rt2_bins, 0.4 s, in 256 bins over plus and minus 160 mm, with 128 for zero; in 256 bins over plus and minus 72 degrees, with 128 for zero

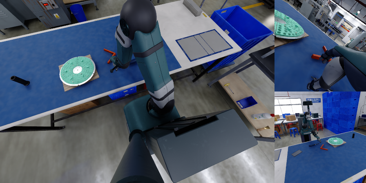R 530 182 51, 17 17 -97, 96 17 20, 74, tips 16 3 124, 21 93 125, 4 92 125. Base. Camera -7 155 715, 34 -12 -93, -33 -95 0

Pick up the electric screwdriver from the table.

0 134 73 138 117 136 122 99 128 130 128 128 123 128 128 125 128 128 128 128
